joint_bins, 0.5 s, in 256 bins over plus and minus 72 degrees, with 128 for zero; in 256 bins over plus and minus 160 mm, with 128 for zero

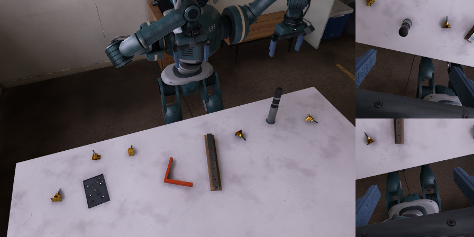R joints 115 32 -69 106 -58 115 -95, 336 -109 484, 0 0 -100, 0 -100 0, 110. L joints -12 133 33 107 134 -91 35, 367 290 458, 0 0 -100, 0 -100 0, 110. Torso joints 422. Base. Camera 1214 -396 1123, -67 16 -72, 29 96 -5

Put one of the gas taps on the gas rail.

128 128 128 128 128 128 128 255 128 128 128 128 128 128 128 255 128 140 141 128
